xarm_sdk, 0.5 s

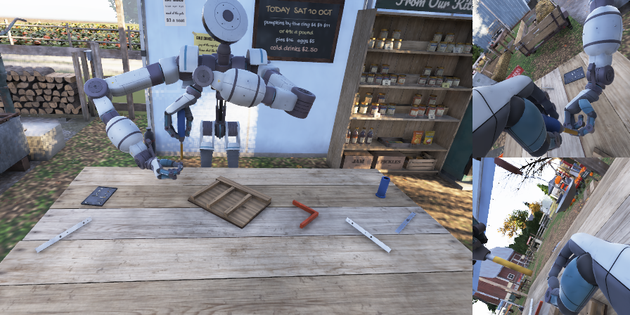R 609 -190 162, 18 98 8, 98 -17 -12, 0, tips 24 49 133, 28 65 136, 9 55 82. L 608 -196 332, 11 10 -99, -22 97 8, 22, tips 22 -30 153, 34 -73 154, 10 -72 155. Base. Camera 1712 -74 750, -90 10 -43, 8 100 5
right.set_servo_cartesian([608.8, -190.1, 162.4, -55.2, -81.8, -44.7])
right.set_gripper_position(0)
right.move_thumb(23.9, 49.4, 133.1)
right.move_index(27.7, 65.3, 135.6)
right.move_middle(9.1, 55.1, 82.1)
left.set_servo_cartesian([607.9, -196.4, 331.5, 175.4, 7.6, -168.1])
left.set_gripper_position(157)
left.move_thumb(22.0, -30.1, 152.9)
left.move_index(33.6, -73.3, 154.0)
left.move_middle(9.7, -71.6, 154.5)
base.move(0.0, 0.0, 0.0)

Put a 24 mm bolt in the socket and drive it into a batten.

right.set_servo_cartesian([608.6, -190.0, 162.6, -55.0, -81.8, -44.9])
right.move_thumb(24.4, 52.2, 132.2)
right.move_index(28.7, 62.6, 134.5)
right.move_middle(9.0, 54.7, 82.5)
left.set_servo_cartesian([613.7, -199.5, 318.6, 175.4, 7.6, -168.1])
left.set_gripper_position(50)
left.move_thumb(24.0, -56.1, 144.9)
left.move_index(30.3, -59.3, 148.8)
left.move_middle(8.6, -60.6, 149.6)
